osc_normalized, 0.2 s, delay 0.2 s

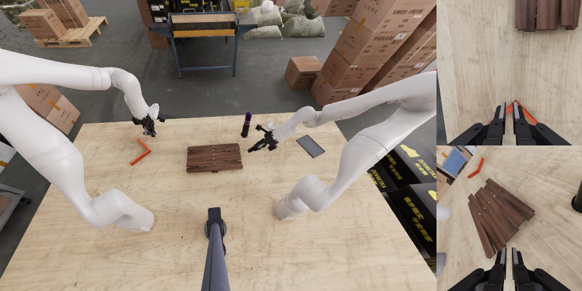R 370 -226 80, -3 70 -72, 68 -51 -52, 8. L 470 304 151, 0 -1 -100, -100 0 0, 11. Camera -89 -5 814, 56 -4 -83, -7 -100 0

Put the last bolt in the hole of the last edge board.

[0.063, -0.281, -0.007, -0.150, 0.172, -0.242, 0.80, 0.000, 0.000, 0.000, 0.000, 0.000, 0.000, 0.75]
